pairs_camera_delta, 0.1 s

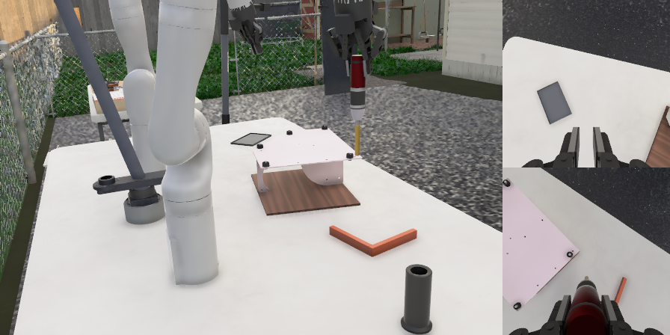R 229 -221 1072, 19 86 47, 80 15 -59, 32. L 15 -397 1639, 33 79 52, 56 28 -78, 14. Camera 510, -6 -95 -32

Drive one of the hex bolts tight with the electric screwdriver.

R: position x=-2 y=-10 z=+28 rotation rx=-0.1 ry=-7.8 rz=-2.9 grip=-10 | L: position x=+2 y=-21 z=+28 rotation rx=+0.0 ry=+0.8 rz=-2.3
